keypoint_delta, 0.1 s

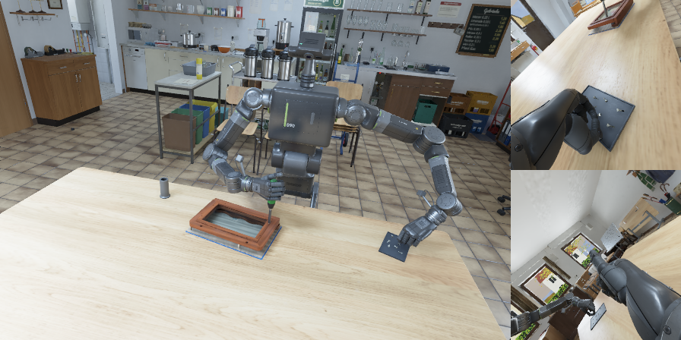R 164 551 1000, 98 -10 15, 13 -17 -98, 0, tips 65 95 80, 22 46 76, 5 41 73, -11 39 72, -28 42 73. L 646 764 952, -7 98 16, 91 0 42, 0, tips 18 -41 105, 19 -54 107, 7 -43 65, -10 -41 58, -21 -40 53. Base. Camera 779, 3 45 89, 100 -7 0

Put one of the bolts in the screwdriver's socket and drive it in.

R500507500500494499499495499t499501500i500500496m500501495r500500496l500501498 L495494493509499503498499506t500507501i499494501m500499508r500501504l501501506 B500500500
